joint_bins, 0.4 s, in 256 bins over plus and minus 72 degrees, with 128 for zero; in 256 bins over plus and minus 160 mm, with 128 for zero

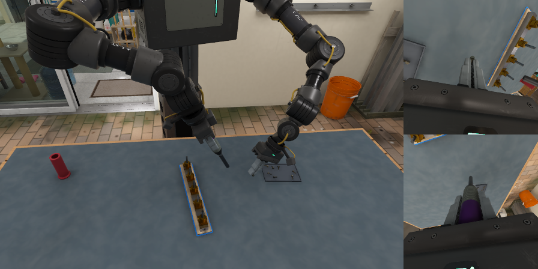R joints 89 28 -110 107 -45 -1 84, 481 -76 267, 0 44 -90, -99 12 6, 32. L joints 59 27 -102 78 -34 2 -49, 492 96 72, 0 -54 -84, -4 -84 54, 3. Torso joints 900. Camera 1005 -327 777, -71 29 -64, 37 93 1

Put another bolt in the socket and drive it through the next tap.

128 128 128 128 128 128 128 1 130 126 119 129 144 135 82 0 128
